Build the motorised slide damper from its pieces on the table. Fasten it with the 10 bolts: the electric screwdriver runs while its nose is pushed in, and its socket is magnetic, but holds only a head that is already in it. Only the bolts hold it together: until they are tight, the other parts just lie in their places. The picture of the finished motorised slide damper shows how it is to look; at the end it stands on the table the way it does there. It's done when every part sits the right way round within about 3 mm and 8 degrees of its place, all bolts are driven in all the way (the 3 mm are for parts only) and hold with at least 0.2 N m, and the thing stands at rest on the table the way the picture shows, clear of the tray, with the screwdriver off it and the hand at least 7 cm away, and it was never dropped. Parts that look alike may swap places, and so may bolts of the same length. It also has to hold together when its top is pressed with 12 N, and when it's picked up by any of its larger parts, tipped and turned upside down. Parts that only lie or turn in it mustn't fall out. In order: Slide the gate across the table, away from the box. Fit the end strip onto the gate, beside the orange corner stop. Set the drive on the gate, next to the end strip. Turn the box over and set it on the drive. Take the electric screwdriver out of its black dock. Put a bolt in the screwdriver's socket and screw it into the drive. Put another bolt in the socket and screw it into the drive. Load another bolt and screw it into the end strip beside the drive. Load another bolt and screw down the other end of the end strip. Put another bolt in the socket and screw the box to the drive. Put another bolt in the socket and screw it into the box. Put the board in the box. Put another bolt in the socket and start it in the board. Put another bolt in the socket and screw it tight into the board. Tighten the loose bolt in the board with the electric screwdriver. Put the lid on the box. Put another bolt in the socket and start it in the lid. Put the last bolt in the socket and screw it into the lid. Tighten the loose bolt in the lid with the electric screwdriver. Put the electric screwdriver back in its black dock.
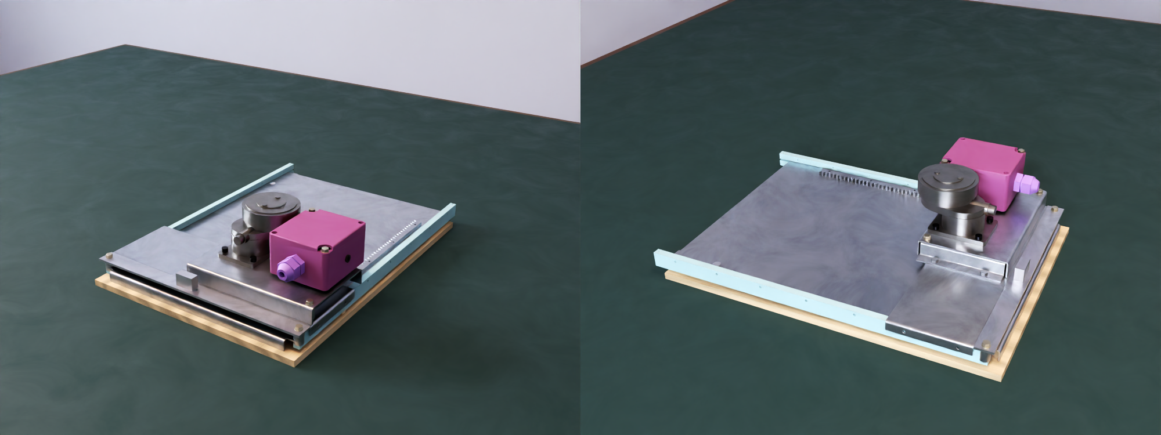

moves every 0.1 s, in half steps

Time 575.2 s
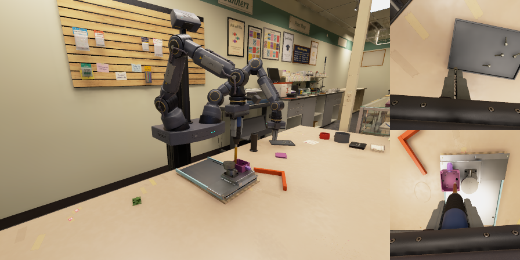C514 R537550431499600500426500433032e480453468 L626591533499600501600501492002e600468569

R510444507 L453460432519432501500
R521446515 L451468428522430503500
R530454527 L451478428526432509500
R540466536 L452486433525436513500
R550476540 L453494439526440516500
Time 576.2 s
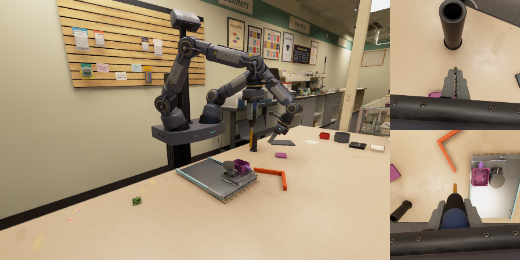C514 R560537449499600500426499433032e490453477 L603584500455586525553502585002e596479534

R554498548 L461492448517456532500
R553500546 L463492449514458532500
R550502543 L463492452511460533500
R551502542 L465494453508462533500
R553498540 L467494454506462533500
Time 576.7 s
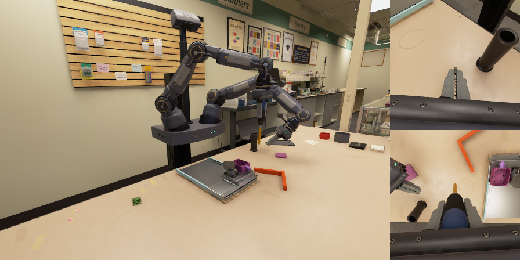C514 R575538460499600500426499433032e501458481 L594582486426566513519502598002e600493529

R549496538 L470494456503462537500
R538496532 L470492456500464537500
R526496526 L470494456499466536500
R519496518 L472494453497466535500
R510496510 L474496454497468532500
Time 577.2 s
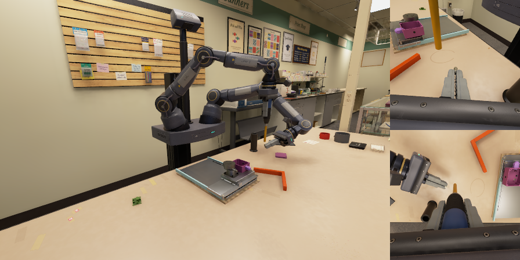C514 R584537467499600500426499433032e508463485 L587581474409538486486503599002e605507531

R504496505 L476496458498470530500
L480496466499474526500
L486496475499480519500
L491496489500488510500
L493496495
